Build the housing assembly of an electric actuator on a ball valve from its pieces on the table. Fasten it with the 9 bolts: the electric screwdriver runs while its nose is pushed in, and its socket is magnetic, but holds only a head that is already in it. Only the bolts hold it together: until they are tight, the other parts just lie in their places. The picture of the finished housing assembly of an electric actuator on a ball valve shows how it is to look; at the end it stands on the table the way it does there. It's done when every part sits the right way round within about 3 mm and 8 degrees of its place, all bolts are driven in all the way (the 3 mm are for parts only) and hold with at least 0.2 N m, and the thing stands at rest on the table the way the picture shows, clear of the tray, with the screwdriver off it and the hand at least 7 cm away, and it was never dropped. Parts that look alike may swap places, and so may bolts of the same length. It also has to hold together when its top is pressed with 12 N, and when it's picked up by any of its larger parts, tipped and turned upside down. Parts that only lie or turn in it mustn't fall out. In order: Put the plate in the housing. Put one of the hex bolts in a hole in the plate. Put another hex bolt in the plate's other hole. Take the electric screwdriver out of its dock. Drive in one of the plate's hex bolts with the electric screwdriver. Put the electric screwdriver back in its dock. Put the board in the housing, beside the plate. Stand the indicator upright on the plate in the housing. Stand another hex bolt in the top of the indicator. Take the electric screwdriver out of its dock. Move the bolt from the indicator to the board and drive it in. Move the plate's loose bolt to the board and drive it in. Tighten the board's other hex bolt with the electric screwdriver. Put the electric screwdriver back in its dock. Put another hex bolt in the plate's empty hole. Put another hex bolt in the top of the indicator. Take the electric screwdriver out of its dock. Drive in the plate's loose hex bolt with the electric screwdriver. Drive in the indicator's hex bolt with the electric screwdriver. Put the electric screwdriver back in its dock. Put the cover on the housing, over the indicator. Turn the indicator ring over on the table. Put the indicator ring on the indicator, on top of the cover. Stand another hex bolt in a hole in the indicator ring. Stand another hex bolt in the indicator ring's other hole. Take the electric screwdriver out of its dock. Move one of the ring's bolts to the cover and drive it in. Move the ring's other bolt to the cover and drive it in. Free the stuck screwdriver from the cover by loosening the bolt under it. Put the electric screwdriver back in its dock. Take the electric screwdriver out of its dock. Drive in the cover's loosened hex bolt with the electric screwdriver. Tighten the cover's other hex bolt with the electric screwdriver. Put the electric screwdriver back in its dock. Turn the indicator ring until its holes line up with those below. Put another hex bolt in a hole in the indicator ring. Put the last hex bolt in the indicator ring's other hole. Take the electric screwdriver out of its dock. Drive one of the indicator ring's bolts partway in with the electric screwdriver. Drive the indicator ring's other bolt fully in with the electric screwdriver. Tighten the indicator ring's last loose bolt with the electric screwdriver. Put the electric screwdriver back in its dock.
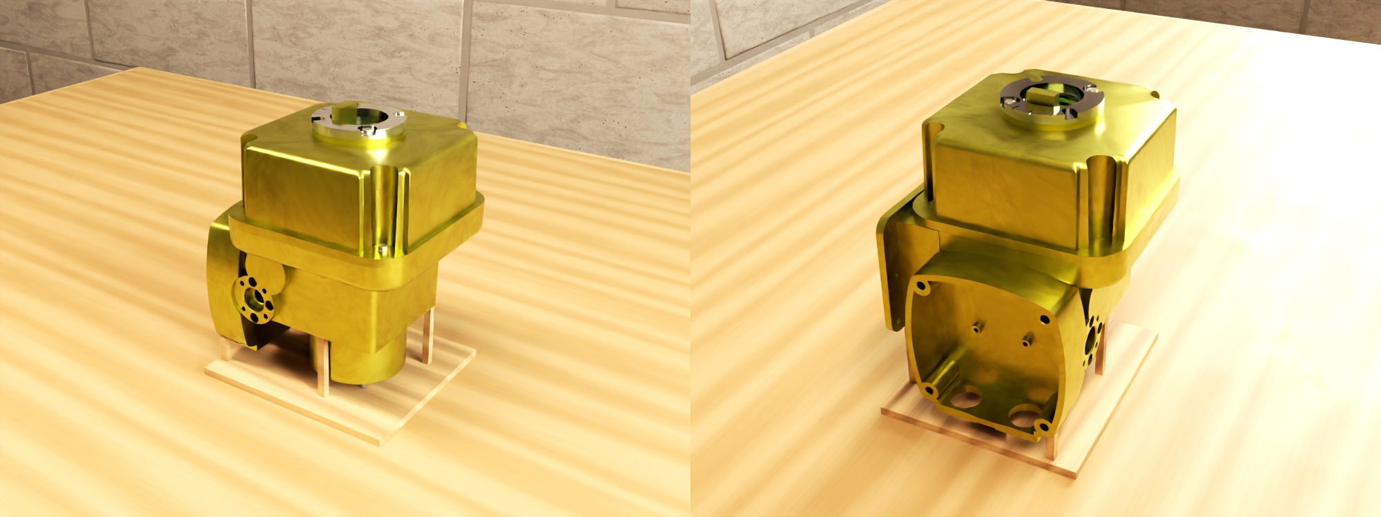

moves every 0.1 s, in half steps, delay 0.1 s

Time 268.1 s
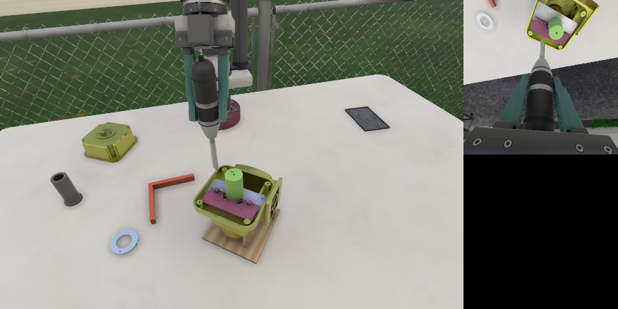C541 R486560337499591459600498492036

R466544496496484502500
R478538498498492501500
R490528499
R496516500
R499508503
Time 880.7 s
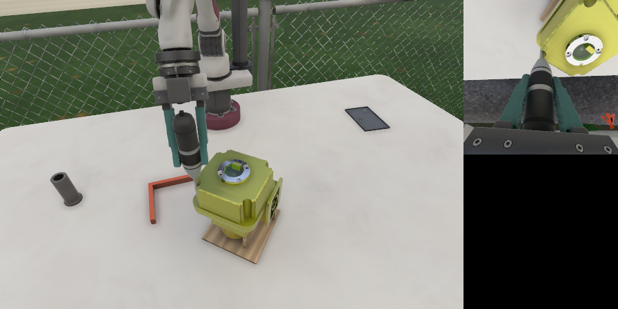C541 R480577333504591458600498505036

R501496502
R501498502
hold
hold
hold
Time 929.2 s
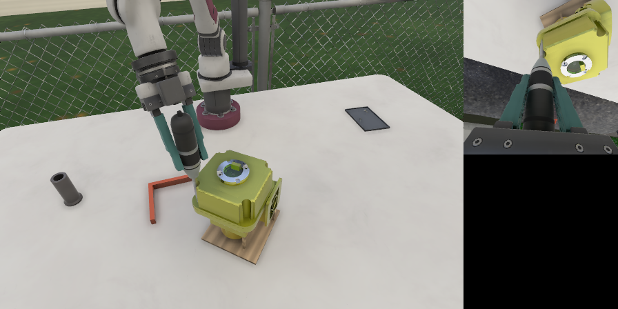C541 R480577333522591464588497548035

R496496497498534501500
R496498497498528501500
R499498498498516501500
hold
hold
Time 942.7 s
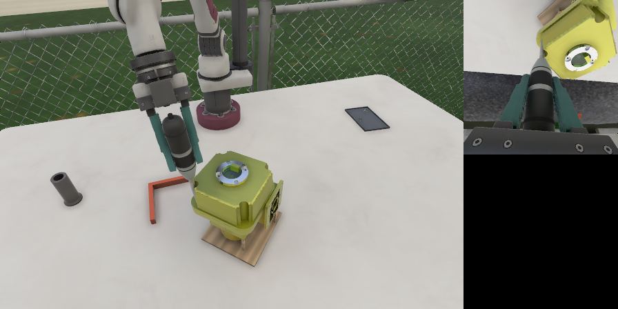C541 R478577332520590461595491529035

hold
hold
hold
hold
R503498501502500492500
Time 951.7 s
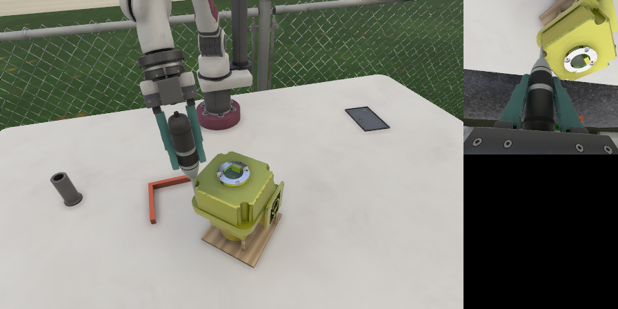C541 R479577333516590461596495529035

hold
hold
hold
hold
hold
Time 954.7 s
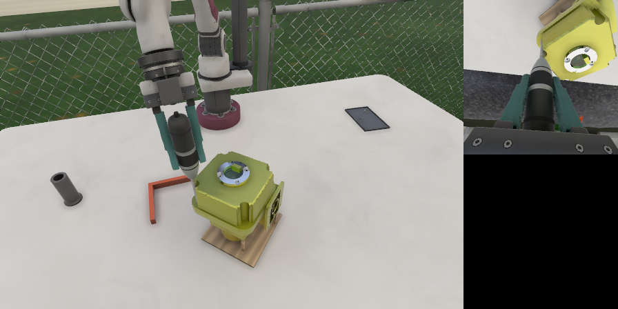C541 R479577333517590461595495529035

hold
hold
hold
hold
hold
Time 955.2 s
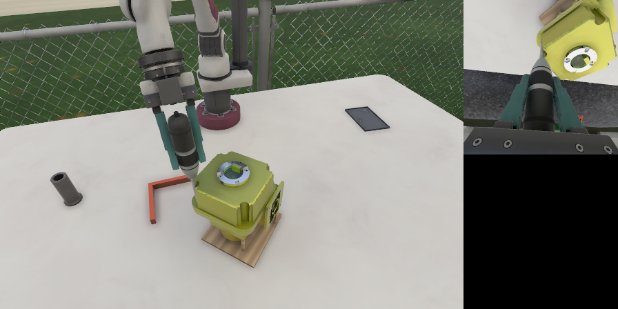C541 R479577333516590460595495529035

hold
R500496500
hold
hold
hold
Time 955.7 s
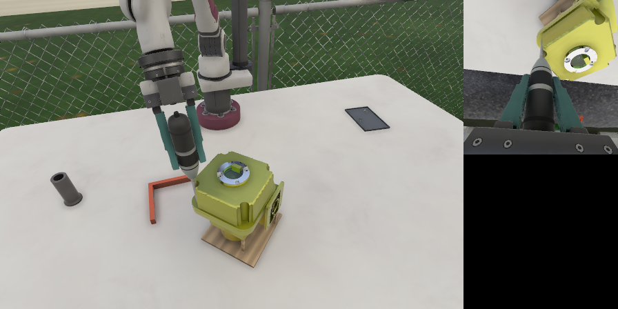C541 R479577333516590461596495529035

hold
hold
hold
hold
hold
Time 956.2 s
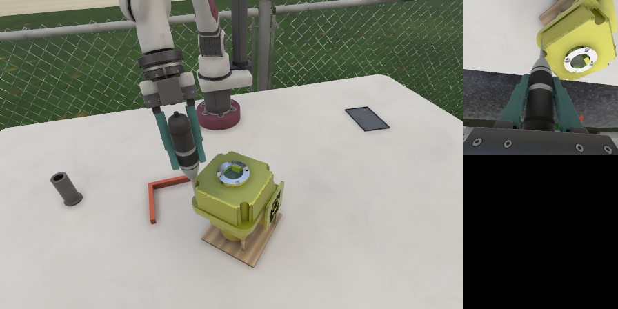C541 R479577333516590461595495529035

hold
hold
hold
hold
hold
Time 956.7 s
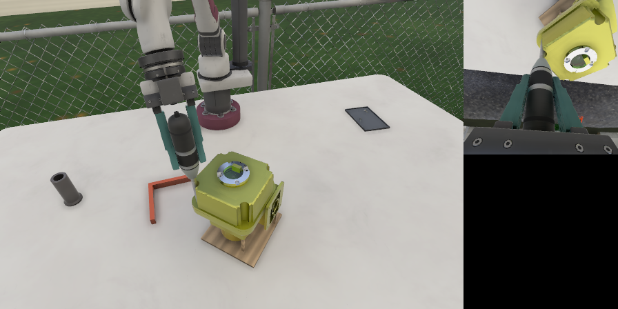C541 R479577333516590461595496529035

hold
hold
R500498500499500498500
R500498500500500496500
R500498500501500493500
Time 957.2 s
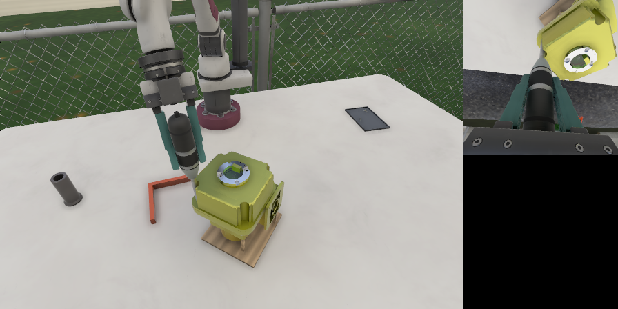C541 R479577333517590461595495529035

R500496500501500490500
hold
hold
hold
hold
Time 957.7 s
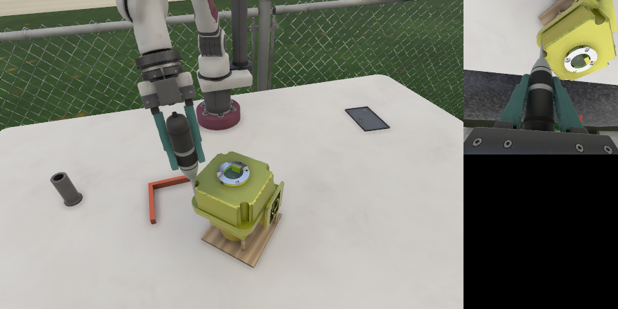C541 R479577333518590461595494530035

hold
hold
hold
R503496501501500490500
R503496501502500487500
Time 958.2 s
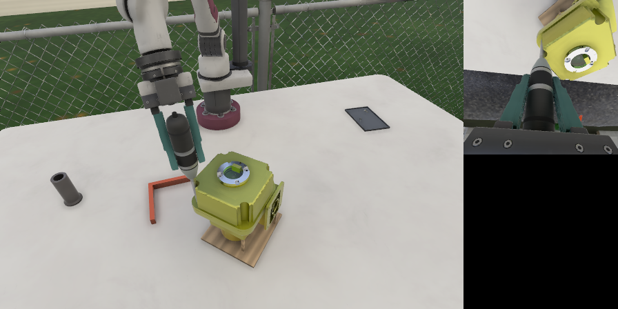C541 R478577333518590461595494530035

R503496501
R502496499503500485500
hold
hold
hold
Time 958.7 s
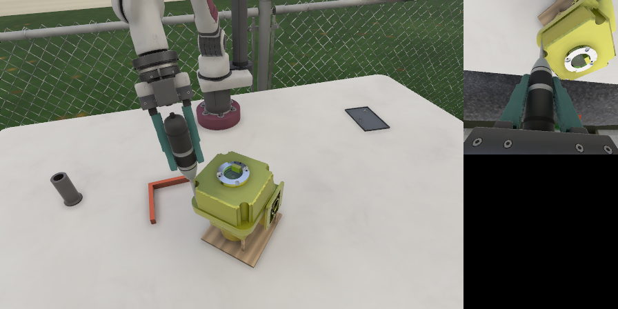C541 R478577333519590461595493530035

hold
hold
hold
hold
hold
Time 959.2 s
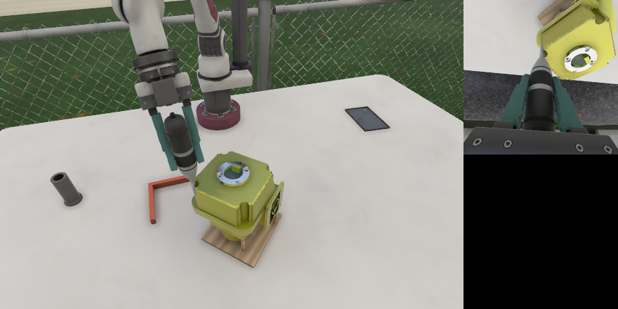C541 R478577332519590461595493530035

R504498503503502485500
R504498503504502482500
R503498501
R504498503504500482500
hold
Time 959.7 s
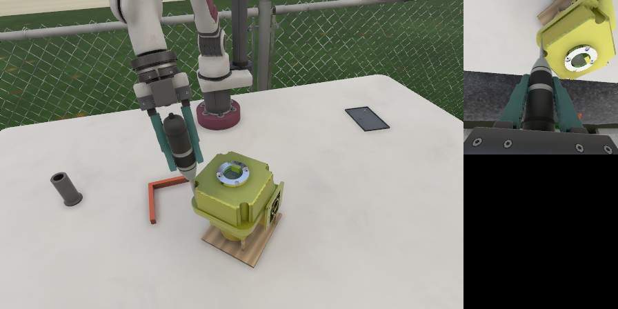C541 R478577332520590461595491530035

hold
hold
hold
hold
hold
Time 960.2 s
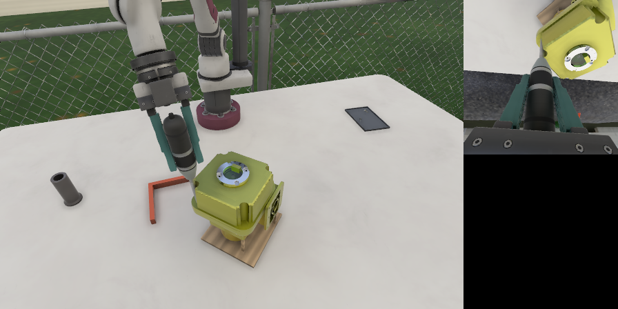C541 R478577332521590461595491530036

R502498504
R501498502507500483500
R501498502507500483500
R500498504506502481500
R500498504506502481500
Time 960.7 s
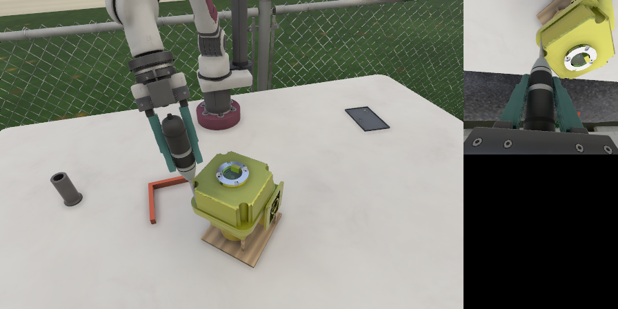C541 R477577332522589461595490530036

hold
R505498504
hold
hold
hold
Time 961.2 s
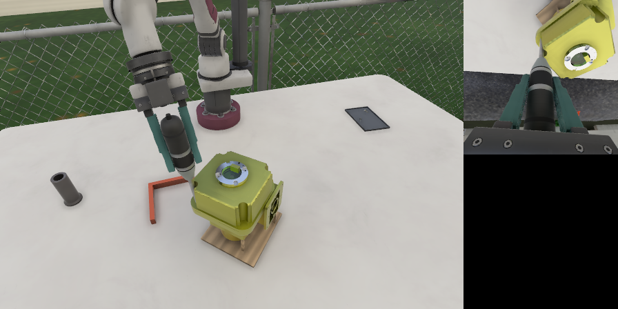C541 R477577332523589461595489529036

hold
hold
R505498504507500487500
R506498506505500488500
R506498506506500490500
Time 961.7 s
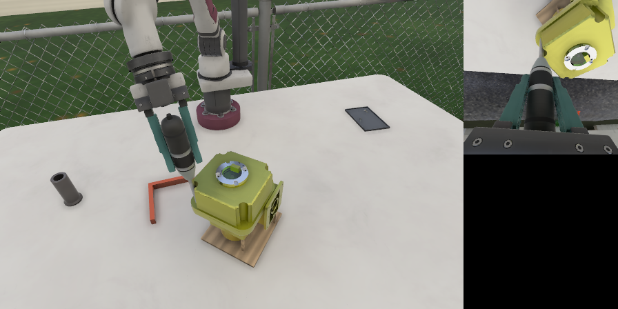C541 R478577332522589460595489530036

R505498504504500491500
R502498504506500490500
hold
hold
hold
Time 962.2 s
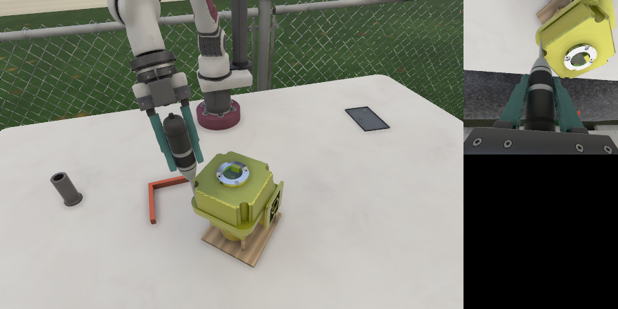C541 R478577332522589460595490530036

R502498504
hold
hold
hold
hold
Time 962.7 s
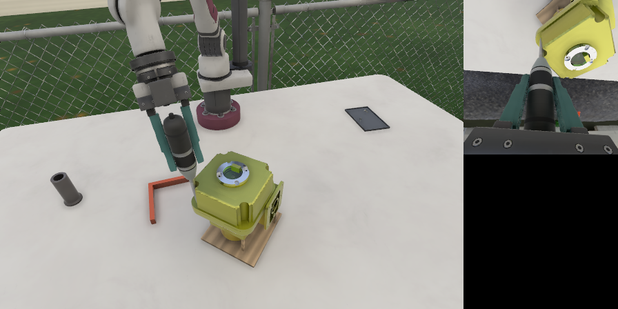C541 R478577332522589460595490530036

hold
hold
hold
hold
hold
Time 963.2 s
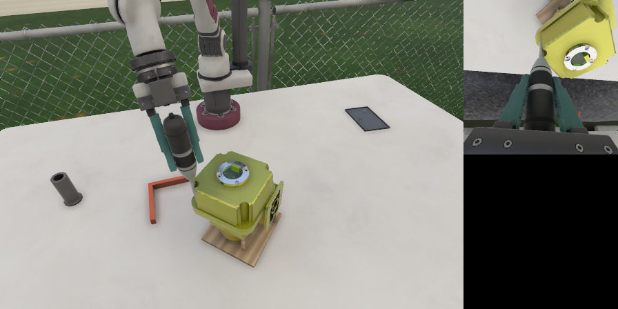C541 R478577332522589460595490530036

hold
hold
hold
hold
hold
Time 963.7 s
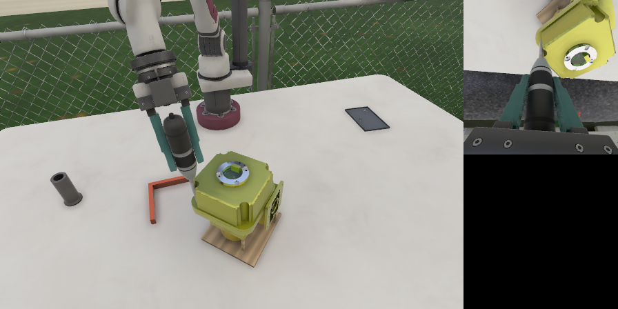C541 R478577332521589461595490530036

hold
hold
hold
hold
hold
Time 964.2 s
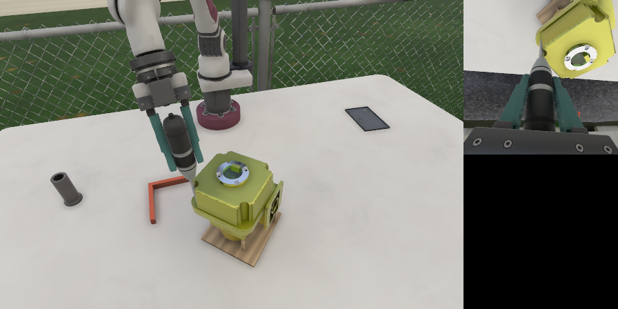C541 R478577332521589461595490530036

hold
hold
hold
hold
hold
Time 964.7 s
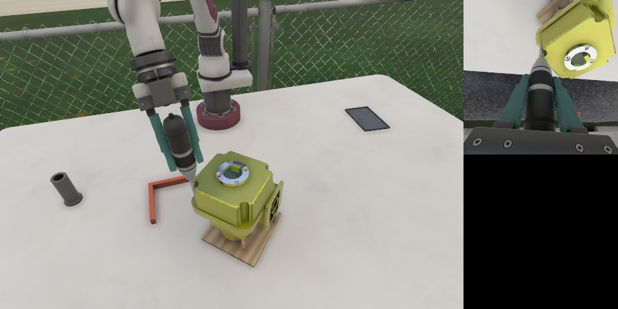C541 R478577332522589460595490530036

hold
hold
hold
hold
hold
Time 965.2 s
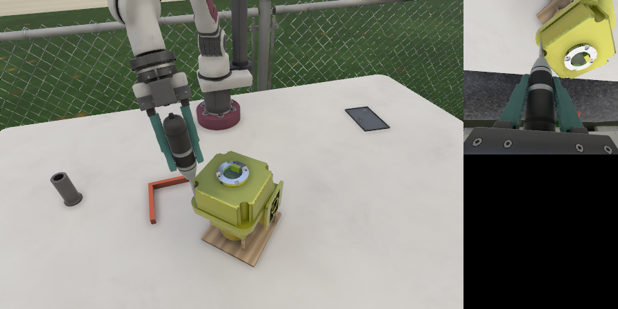C541 R478577332521589461595490530036

hold
hold
hold
hold
hold
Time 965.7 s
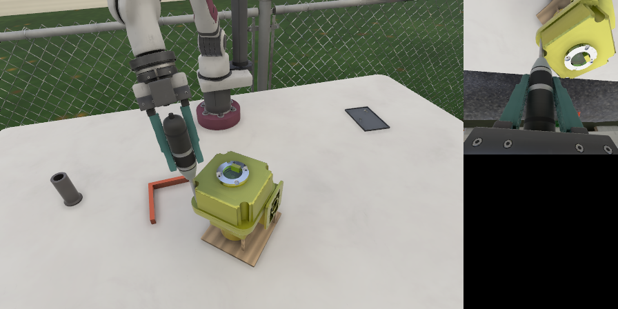C541 R478577332521589461595490530036

hold
hold
hold
hold
hold
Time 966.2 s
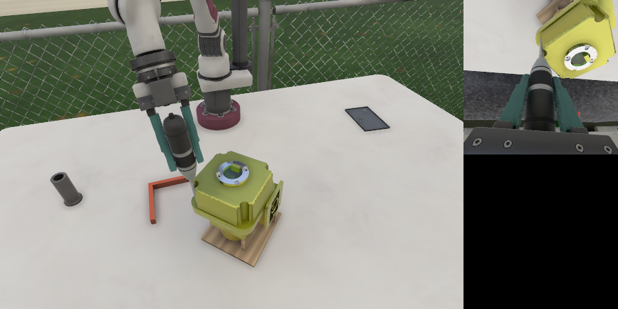C541 R478577332521589461595491530036

hold
hold
hold
R502498504504500491500
R504498503503500494500
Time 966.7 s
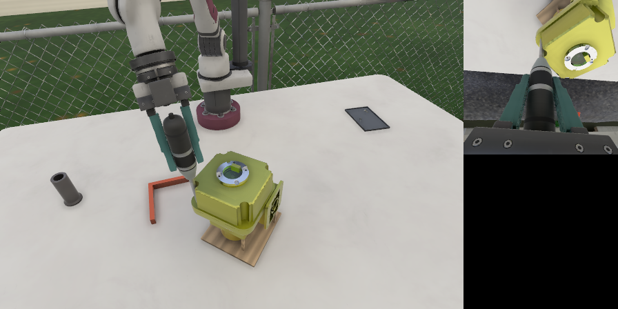C541 R478577332521590461595491530036

R504498503503500496500
R504498503504500498500
hold
hold
hold
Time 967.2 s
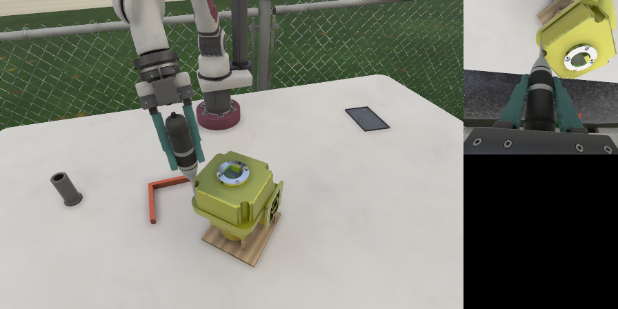C541 R478577333519590460595492530036

hold
hold
hold
hold
hold
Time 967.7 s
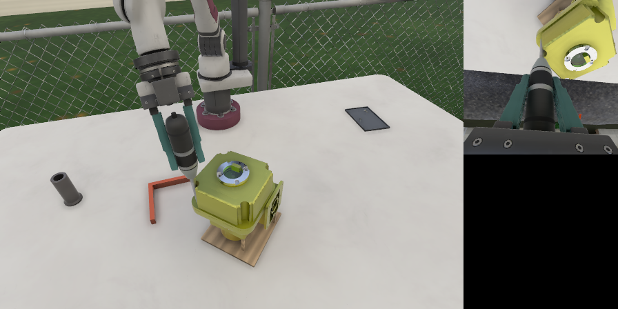C541 R478577333519590461595493530035

R501498502503500496500
R501498502501500497500
R503498501500500500500
R503498501499500503500
hold
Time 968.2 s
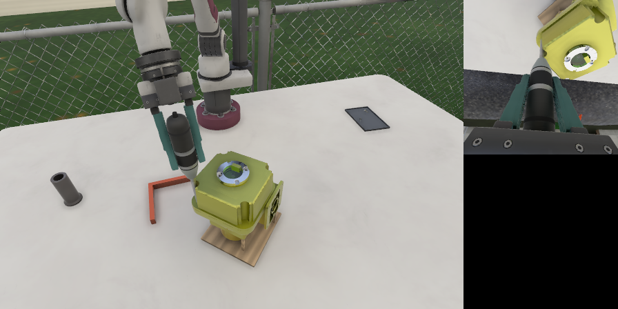C541 R479577333517590460595495530035

hold
hold
hold
hold
hold
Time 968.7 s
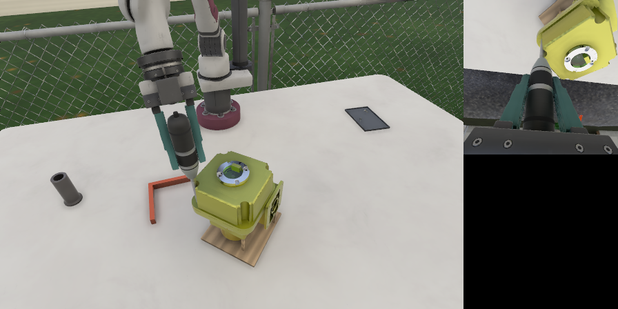C541 R479577333517590460595495530035

hold
R501500502502500499500
R503500501501500502500
R504500503
R504500503499500503500
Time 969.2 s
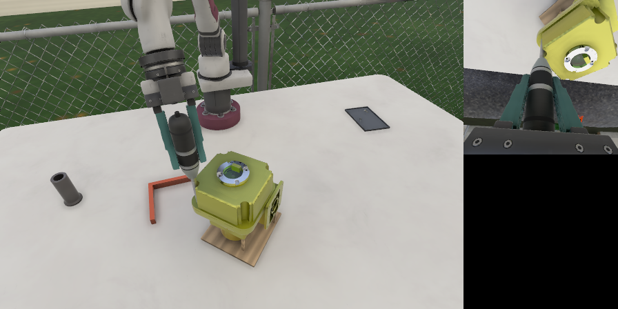C541 R479577333516590460595496530035

hold
hold
hold
hold
hold
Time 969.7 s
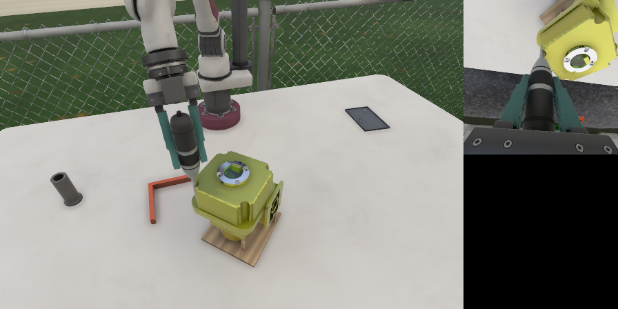C541 R479577333515590459596497529035

hold
hold
hold
hold
hold
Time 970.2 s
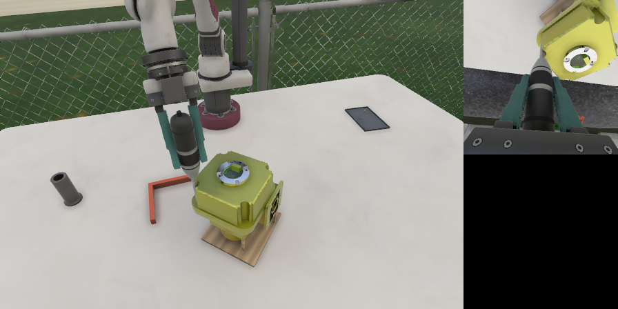C541 R479577333515590459596497529035

hold
hold
hold
hold
hold
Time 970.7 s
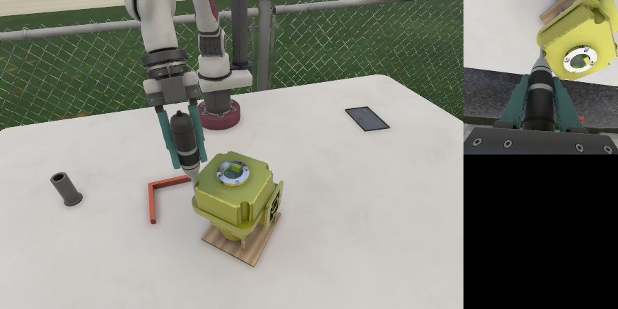C541 R479577333515590459596497529035

hold
hold
hold
hold
hold
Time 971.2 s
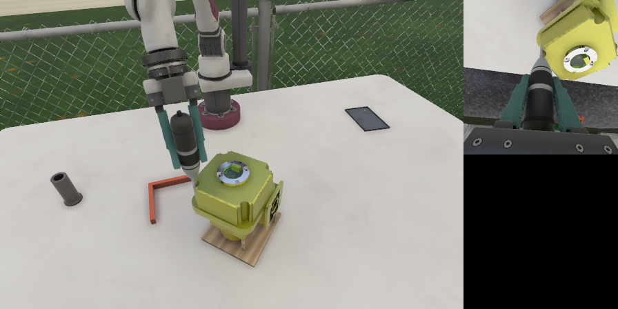C541 R479577333515590459596497529035

hold
hold
hold
hold
hold
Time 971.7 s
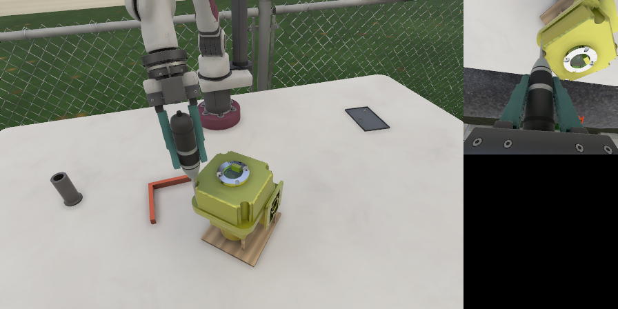C541 R479577333515590459596497529035

hold
hold
hold
hold
hold
